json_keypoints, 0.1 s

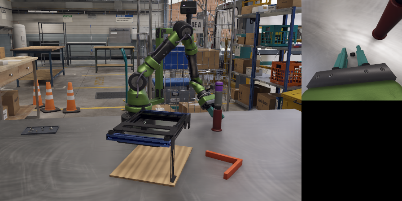R 306 256 28, 69 -12 -71, -18 -98 0, 30. Camera 859 -1052 431, -58 78 -22, 80 60 0
{"arm": {"points": [223.3, 270.6, 113.2, 310.5, 280.6, 27.6, 301.6, 231.1, 27.6]}}

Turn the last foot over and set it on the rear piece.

{"arm": {"points": [240.8, 268.2, 124.3, 314.0, 280.7, 26.8, 305.2, 231.3, 26.8]}}
